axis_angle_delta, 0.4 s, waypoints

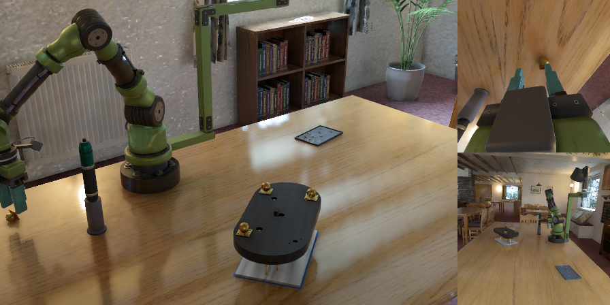R 6 -381 56, -1 2 -100, -93 -37 0, 45. Camera 1268 -612 718, -74 52 -42, 58 81 -2

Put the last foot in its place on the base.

position: -2.9 0.0 -1.5; rotation: -0.23 -0.04 -0.97 4.4
